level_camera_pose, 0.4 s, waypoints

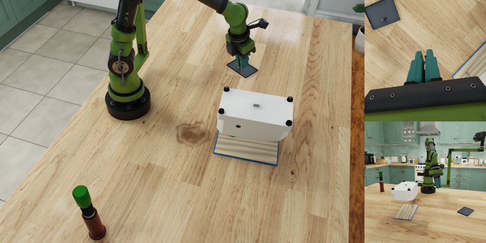R 214 721 935, 24 96 16, 53 1 -85, 8. Camera 904, 0 74 67, 100 0 0
R554680484524596516553501415008

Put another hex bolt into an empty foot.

R546670461498600500520501402006
